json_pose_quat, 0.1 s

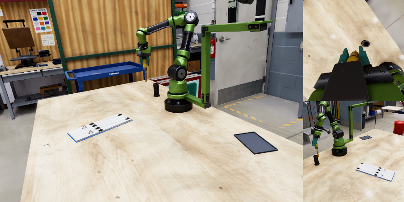R 63 -313 244, -18 -36 -92, -87 49 -2, 33. Camera 621 1013 473, -38 -86 -33, -90 43 -8
{"arm": {"position": [0.063, -0.313, 0.244], "rotation": [0.169, 0.493, -0.846, 0.112], "gripper": 0.033}}

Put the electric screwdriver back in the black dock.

{"arm": {"position": [0.031, -0.318, 0.248], "rotation": [0.190, 0.447, -0.869, 0.099], "gripper": 0.000}}
